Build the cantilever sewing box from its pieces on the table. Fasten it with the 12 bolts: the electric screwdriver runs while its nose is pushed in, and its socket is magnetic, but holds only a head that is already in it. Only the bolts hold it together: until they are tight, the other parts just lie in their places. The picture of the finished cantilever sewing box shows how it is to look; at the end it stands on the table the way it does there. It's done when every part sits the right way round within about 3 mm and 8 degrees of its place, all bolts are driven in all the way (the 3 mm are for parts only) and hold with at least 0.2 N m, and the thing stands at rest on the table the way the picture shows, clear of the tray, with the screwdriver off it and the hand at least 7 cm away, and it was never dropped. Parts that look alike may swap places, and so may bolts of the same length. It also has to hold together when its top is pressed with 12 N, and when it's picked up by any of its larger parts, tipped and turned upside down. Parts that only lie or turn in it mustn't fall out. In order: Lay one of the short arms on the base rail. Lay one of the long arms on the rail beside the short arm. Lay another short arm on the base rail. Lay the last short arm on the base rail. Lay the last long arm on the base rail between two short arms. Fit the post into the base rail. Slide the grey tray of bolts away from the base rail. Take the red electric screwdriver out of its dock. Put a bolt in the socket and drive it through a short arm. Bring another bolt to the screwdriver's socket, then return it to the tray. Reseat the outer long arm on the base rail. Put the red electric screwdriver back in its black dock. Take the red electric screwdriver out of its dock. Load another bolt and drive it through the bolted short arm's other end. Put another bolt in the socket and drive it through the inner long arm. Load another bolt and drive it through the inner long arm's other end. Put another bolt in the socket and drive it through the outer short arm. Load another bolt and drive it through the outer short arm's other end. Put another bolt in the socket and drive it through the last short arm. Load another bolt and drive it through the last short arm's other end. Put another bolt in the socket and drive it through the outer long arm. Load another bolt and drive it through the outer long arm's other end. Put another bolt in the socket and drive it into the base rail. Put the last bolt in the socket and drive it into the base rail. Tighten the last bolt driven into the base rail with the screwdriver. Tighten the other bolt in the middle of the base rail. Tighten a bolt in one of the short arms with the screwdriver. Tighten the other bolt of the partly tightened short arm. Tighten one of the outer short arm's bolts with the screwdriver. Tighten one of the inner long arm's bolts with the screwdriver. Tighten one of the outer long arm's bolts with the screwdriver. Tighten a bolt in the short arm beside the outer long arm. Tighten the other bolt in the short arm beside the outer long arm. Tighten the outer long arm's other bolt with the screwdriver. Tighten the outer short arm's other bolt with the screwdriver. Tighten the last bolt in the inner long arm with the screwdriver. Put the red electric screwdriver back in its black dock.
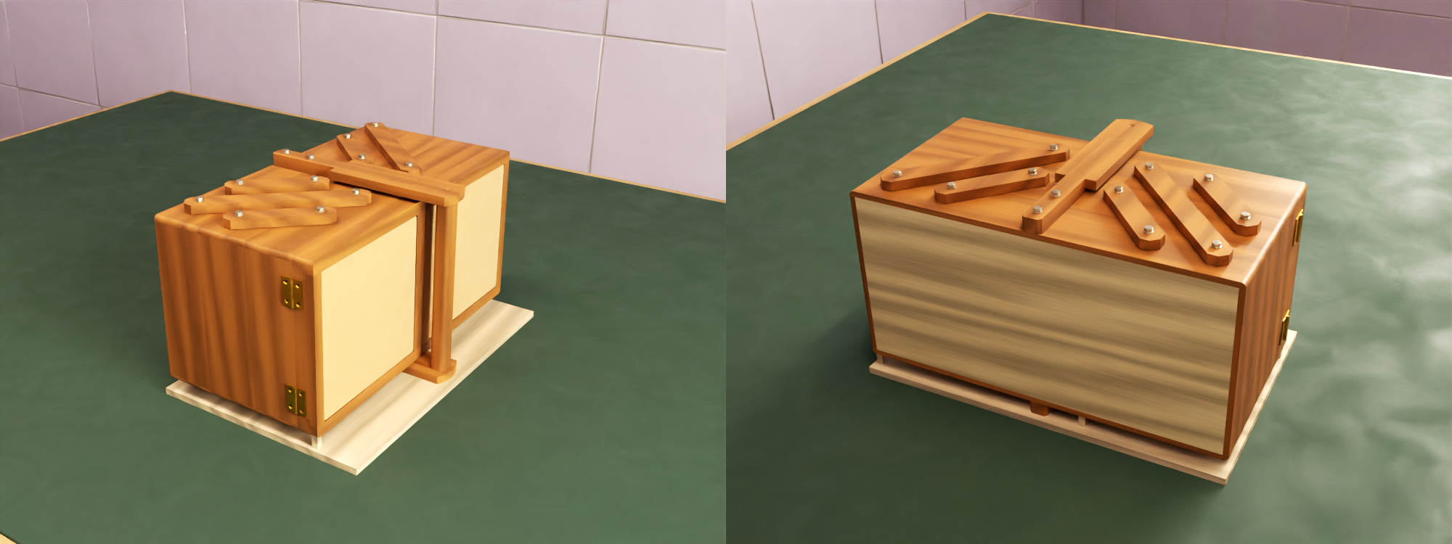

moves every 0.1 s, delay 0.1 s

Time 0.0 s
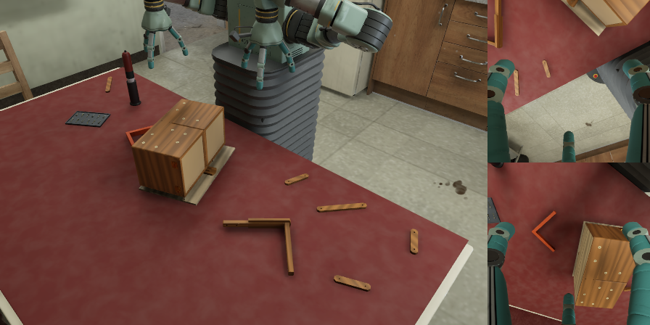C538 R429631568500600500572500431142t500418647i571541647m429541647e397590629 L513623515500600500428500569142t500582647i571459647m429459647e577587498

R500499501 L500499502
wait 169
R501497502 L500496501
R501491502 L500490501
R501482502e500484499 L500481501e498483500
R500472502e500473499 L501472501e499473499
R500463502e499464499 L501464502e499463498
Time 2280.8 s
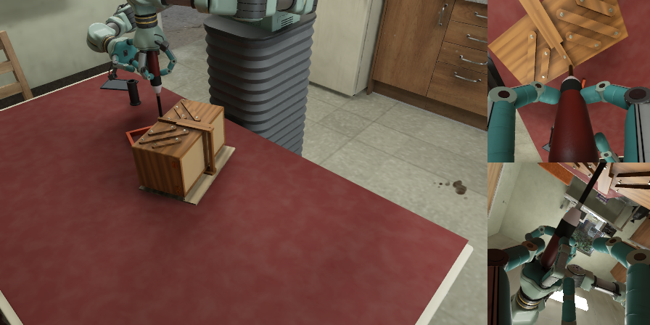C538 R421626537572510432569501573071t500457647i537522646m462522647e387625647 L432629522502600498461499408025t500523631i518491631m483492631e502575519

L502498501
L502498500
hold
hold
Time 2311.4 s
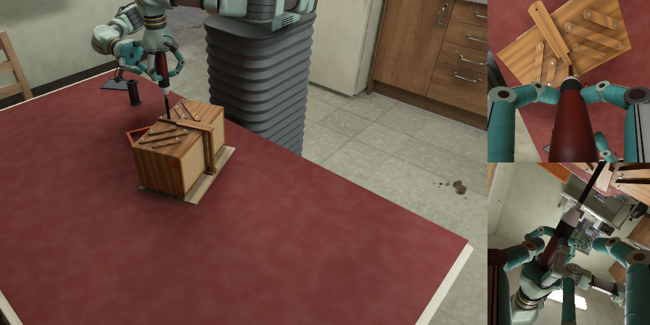C538 R426626534574510434567500574070t500457647i537522647m463522647e389626644 L439629519502600499463499407025t500523632i518491631m483492631e508574515

hold
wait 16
R504501498 L501497501
R509504495
R517507488 L501498501
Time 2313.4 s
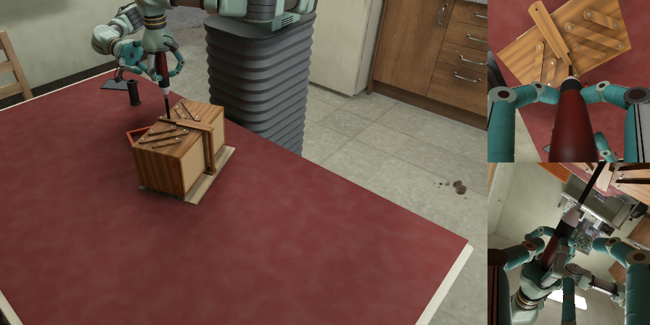C538 R427627534574510434567500574070t500457647i537522647m463522647e389626644 L439629519502600499463499407025t500523632i518491631m483492632e508574515

R524510482 L501499501
R529511477 L501501501
R531513474t500502500i499499500m502499500 L501502501
R529512476t500504499i495497499m506497499 L501503501
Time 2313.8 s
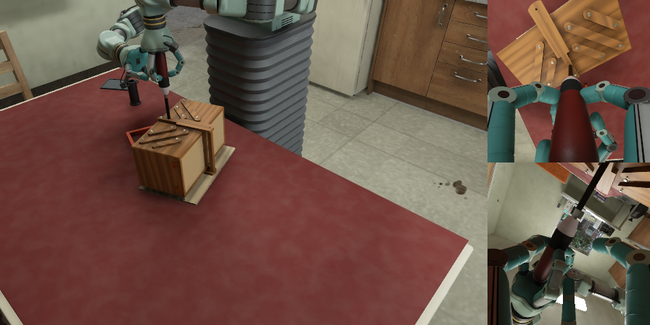C538 R434630528574510434567500575070t500457647i537522647m463522647e392629637 L439629520502600498463499407025t500523632i518491631m483492632e508574515

R525511479t500514497i483490495m518490495 L501504501
R518507485t500524493i471483488m529483488
Rt500498501i503502501m497502501
R508501497500500500500t500492503i513507504m487507504
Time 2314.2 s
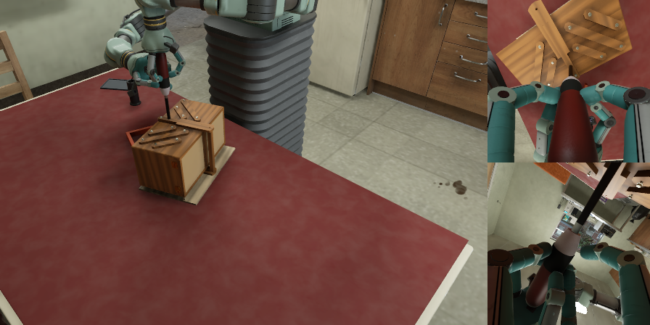C538 R439633522574510433567500574032t500469644i517510640m482511641e395630633 L439629520502600498463499407025t500522632i518491631m483492631e508575515

Rt500493503i512506506m488505506 L500502501
Rt500505500i494496500m503496501
Rt500517495i479488493m516487494
Rt500526490i469482484m528481485 L501503501
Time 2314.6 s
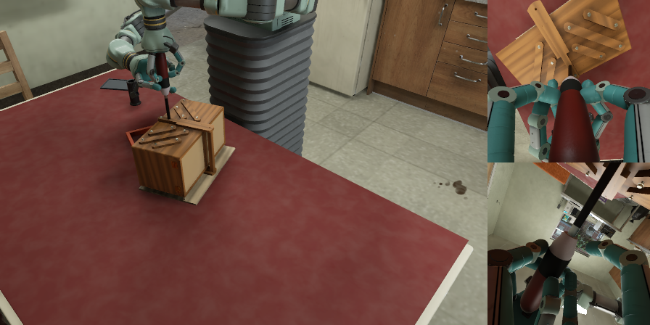C538 R440634522574510433567500574042t500464646i522513645m479515645e396631631 L439629520502600498463499407025t500522632i518491631m483491631e508575515

Rt500502500i506503502m492501502
Rt500501502i515508506m483507506
Ri521509507m478508506
Ri511505502m481506504
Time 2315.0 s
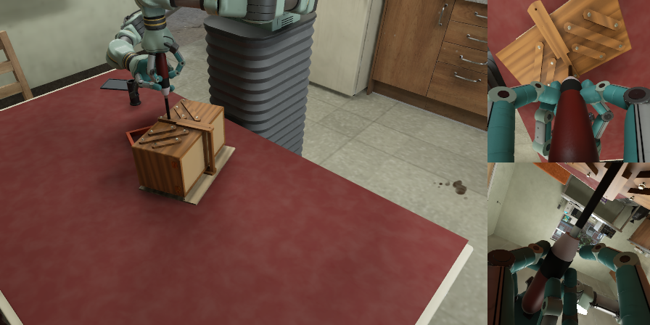C538 R440634521574510433567500574043t500464647i524514646m479515645e396631631 L439629519502600498463499407025t500523632i518491631m483492631e508575515

Rt500504499i499499500m490500503
Rt500503498i495497499m499496501
Rt500503499i495497500m501495501
Rt500503499i495498500m503494500 L502503501
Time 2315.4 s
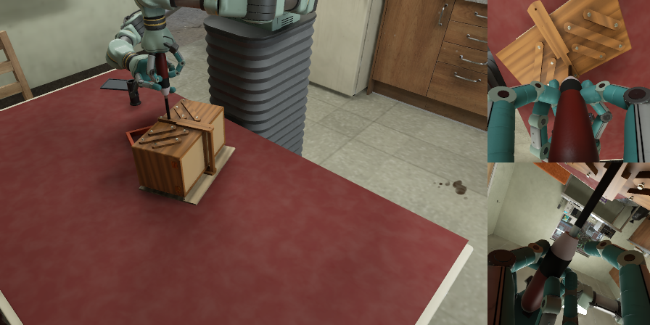C538 R440634522574510433567501574050t500464647i527515647m475519647e396631632 L439629519502600499463499407025t500523632i518491631m483491631e508575515

Rt500503499i498499500m501495500
Rt500511497i490495496m508491496
Rt500521493i480488489m519485489
Rt500530488i471483481m528480481
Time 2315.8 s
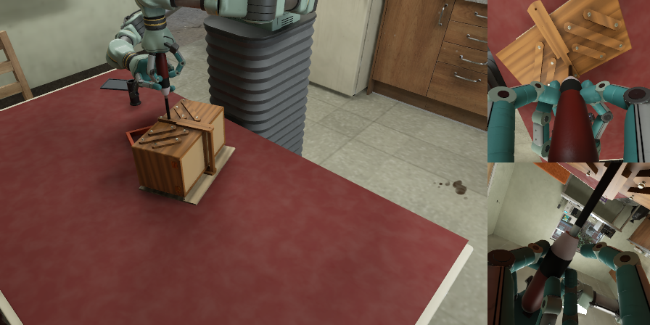C538 R440634521574510433567500574038t500465647i520512645m482514645e396631631 L439629520502600498463499407025t500522631i518491631m483491631e508575515

Rt500529487i477486484 L501503500
Rt500531486i482486488m518486487
R501498503t500532486i485486490m513486491
hold
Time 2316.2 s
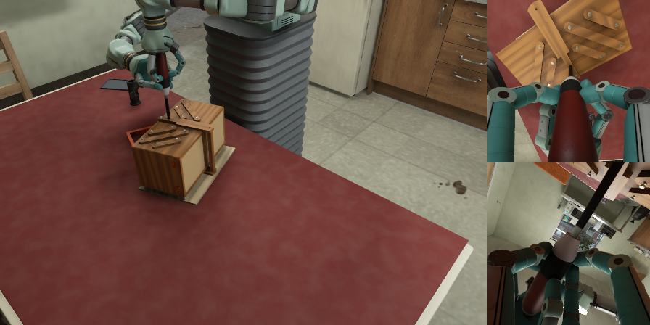C538 R440634521574510433567500574022t500468646i509509640m493510640e396631631 L439629520502600498463499407025t500522631i517490631m482492631e508575515

Rt500530487i485485489m512485490
Ri485484488 Lm517510487
Rt500530486i486483488m512484489 L502504499
hold
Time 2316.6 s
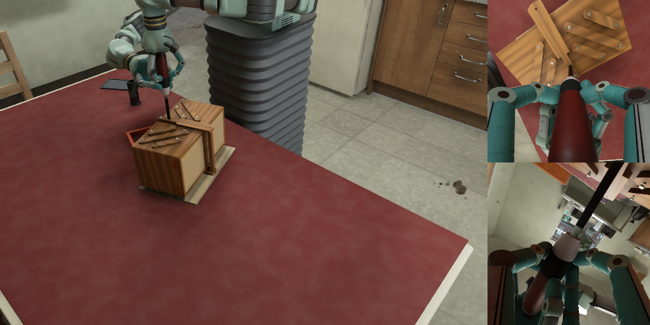C538 R440634521574511433567500574022t500468646i509508641m492510641e396631631 L439629520502600498463499407025t500522631i518490631m482491631e508575515

R501499503 L501504500
Rt500531486i486483488m511484489 L501504500
Ri487482488
R501499503m511484490 L502504500
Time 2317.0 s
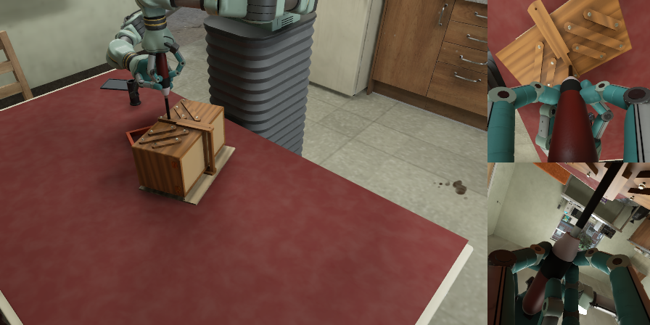C538 R440634521574510433567500574022t500467646i510508641m492510641e396631631 L439630520502600498463499407025t500522631i518490631m482491631e508575515

hold
Rm510484490 L502504500
Ri488482489
Rm509484491 L501504499
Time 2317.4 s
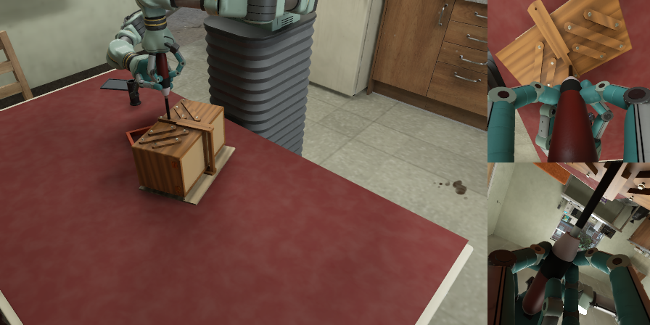C538 R440634521574510433567500574022t500467646i510508641m492509641e396631631 L439630520502600498463499407025t500522631i518490631m482492631e508575515

Ri488481489
hold
Rt500532485i489481489m508484491
Li481512485
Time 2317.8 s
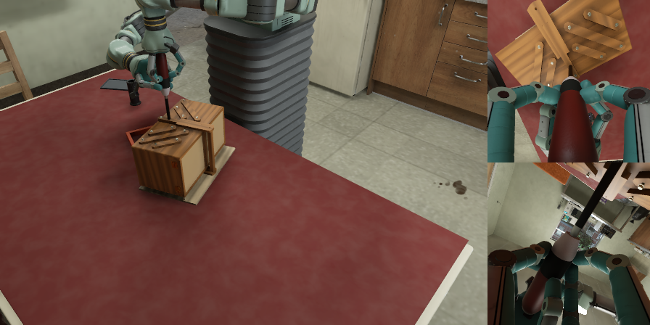C538 R440634521574511433567500574022t500467647i510508641m492509641e396631631 L439630520502600498463499407025t500522631i518490631m482491631e508575515

Rm508484492
Rt500522492i491489493m507492495 L502502500
Rt500506498i498497499m501498499 L501500500
R500497503t500499500i501501501m499501501 L501498500
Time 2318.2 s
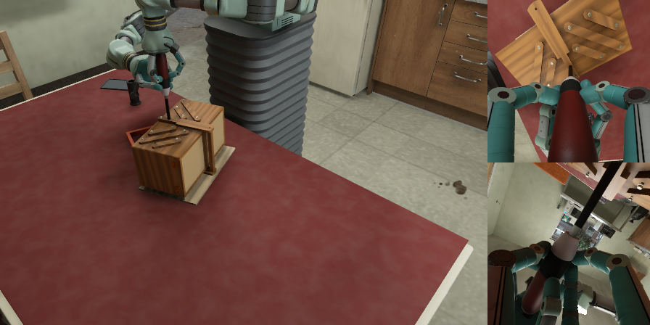C538 R441634521574511433567500574022t500466647i510507641m492509641e396631631 L439630520502600498463499407025t500522631i517490631m482492631e508575515

Rt500498500i502501501m498502501 L501498500
Rt500501499i501501500m499501500 L501498501m518509487
R500498501t500501499i502501500m498501500
Rt500494499i513507502m487506502
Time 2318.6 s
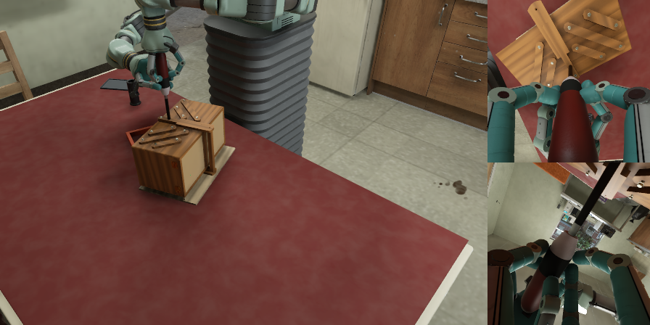C538 R440634522574510433567500574027t500462647i511508641m491510642e396631632 L439629519502600498463499407025t500522632i517490631m482492631e508575515

Rt500487499i522512504m477511504 Li482513484
Rt500487499i522511504m477510504
Rt500496500i515508503m483507503
Rt500504501i508504502m487503502
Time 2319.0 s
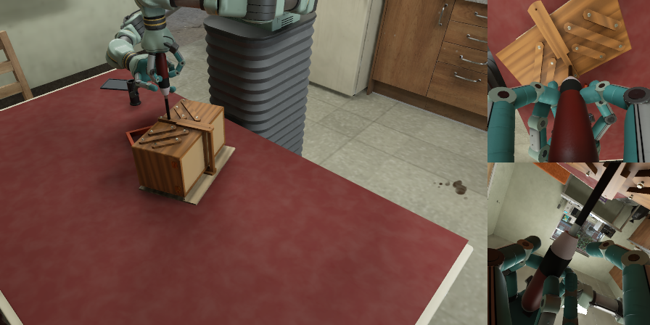C538 R440634522574510433567500574064t500451646i531519645m473520645e396631632 L439629519502600498463499407025t500522632i517490631m482492631e508575515

Rt500507501i504502501m489501501 Lm518508487
Rm491501500
Rt500502500m497500500
Ri501500500m501500500
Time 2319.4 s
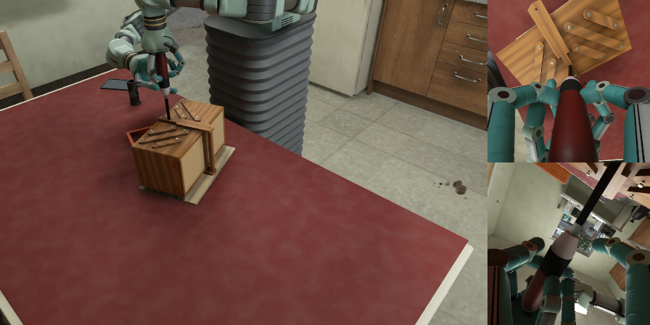C538 R440634522574510433567500574071t500457647i536521647m460522646e396631632 L439629519502600498463499407025t500522632i517490631m482492631e508575515

Rm503499500
hold
hold
Rm501500500
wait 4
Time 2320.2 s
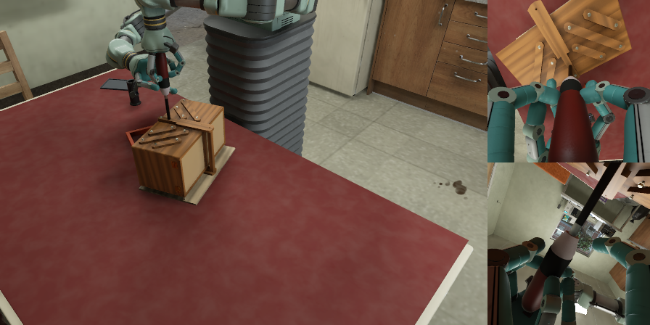C538 R440634522574510433567500574070t500457647i537521647m462522647e396631632 L439629519502600498463499407025t500522632i518490631m482492631e508575515

hold
Li482513484
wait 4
Lm518507487
hold
hold
Li482514484
hold
hold
hold
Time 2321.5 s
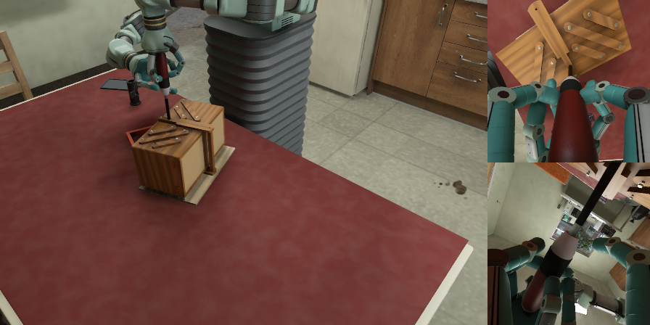C538 R440634522574510433567500574070t500457647i537521647m462522647e396631632 L439629519502600498463499407025t500522632i518490631m483492631e508575515

R500498503 L502498501
R495496507 L501496501
R488492513 L501494501
R479487521 L501491501
R473483525 L502488500
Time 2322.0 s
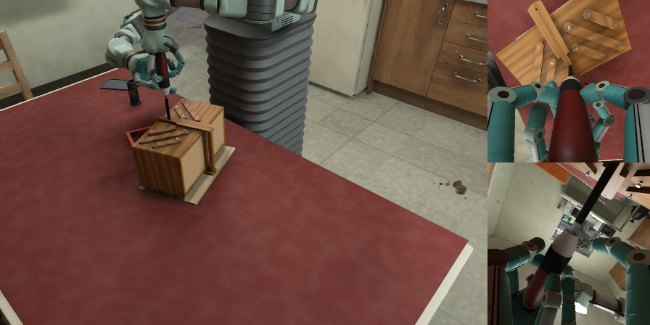C538 R438633523574510433567500574070t500457647i537521647m462522647e394630635 L439629519502600498463499407025t500522632i518491632m483492631e508574515

R471482525 L503484497
R476484518499501500500 L505483492499501500500
R488488502499502500500 L508488483500503500500m517508488
R499493487500503500500 L509493476500504500500
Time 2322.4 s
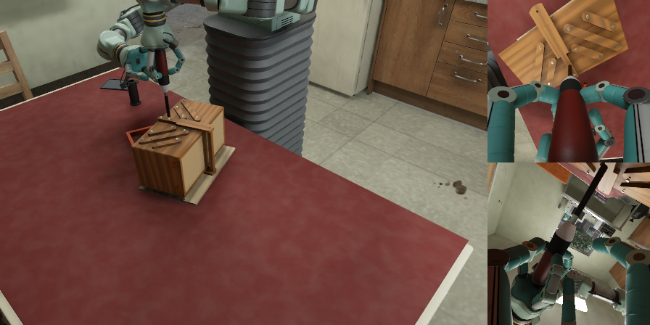C538 R430628530573510433568500574070t500457647i537521647m462522647e390627640 L439625518502600498463499407025t500522632i518491632m483491631e509572516

R506497479500504500500 L510496473500504500500t500485490
R509498479 L509497476
L507497485499502500500i481513484
R505498494 L504497494
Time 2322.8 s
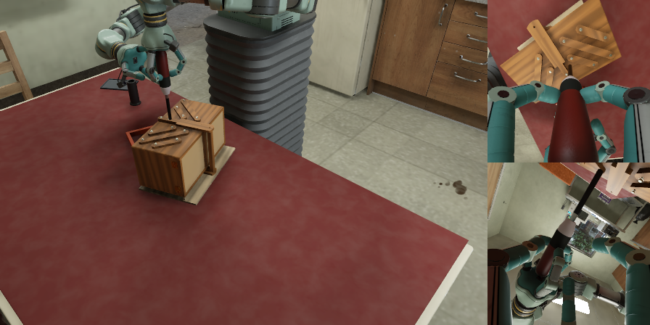C538 R430628525571510431570500572070t500457647i537521647m462522647e392627637 L441625511502600498459499409025t500522632i518491632m483491631e511571515

R502498499
hold
hold
hold
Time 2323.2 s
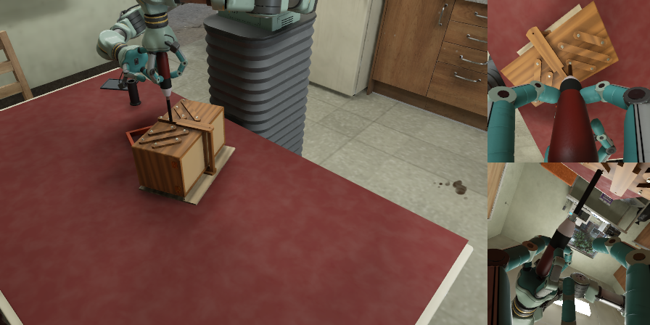C538 R431627523571510430570500571070t500457647i537521647m462522647e392627635 L442625509502600498458499409025t500522632i518491632m483491631e512571515

hold
hold
Li481512484
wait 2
Lm516509488
hold
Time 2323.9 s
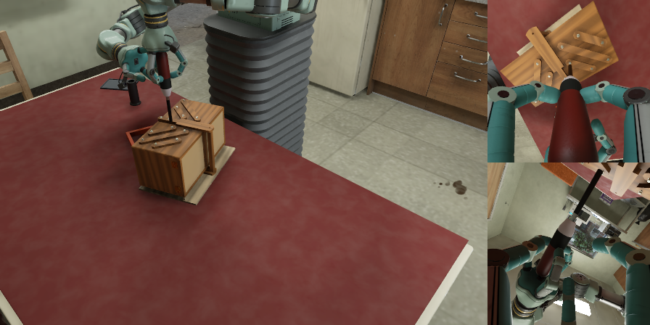C538 R431627523571510430570501571070t500457647i537521647m462522647e392627635 L442625509502600498458499409025t500522632i518491632m483491631e511571515

hold
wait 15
L501499501500495500500
L501500500500484500500
L501503499500470500500
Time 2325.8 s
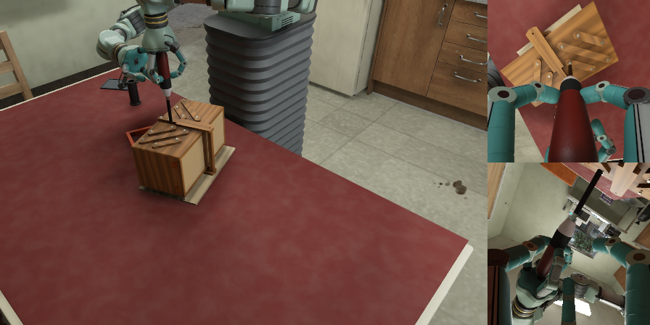C538 R431627523571510430570500571070t500457647i537521647m462522647e392627635 L442625509502600498460499408025t500522632i518491632m483491631e511571515

L501505498500458501500
L501506499500452501500
L501506499500455501500t500485489
L501506499500464500500
